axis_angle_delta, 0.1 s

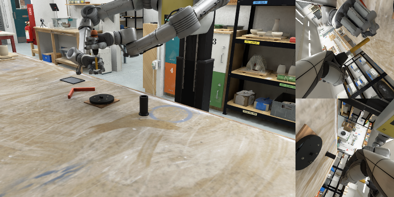R 621 -114 157, 58 79 -21, -80 60 7, 0, tips 19 47 122, 20 56 124, 7 48 72, -11 45 65. L 680 -85 292, 95 29 -7, -29 96 5, 0, tips 22 -64 115, 21 -41 73, 6 -40 72, -10 -37 66. Base. Camera 1307 857 457, -69 -63 -35, -67 74 1

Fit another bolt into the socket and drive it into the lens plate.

right position: 0.0 0.0 0.0; thumb: 0.0 0.4 -0.1; index: 0.1 -0.5 -0.2; middle: 0.0 -0.1 0.2; ring: 0.0 0.0 0.0
left position: 0.0 0.0 0.3; rotation: -0.39 0.92 0.10 0.3; thumb: 0.2 -0.7 -0.5; index: 0.1 -0.8 -1.2; middle: 0.0 -1.0 -0.8; ring: -0.1 -0.8 -0.6
base: 0.0 0.0 0.0
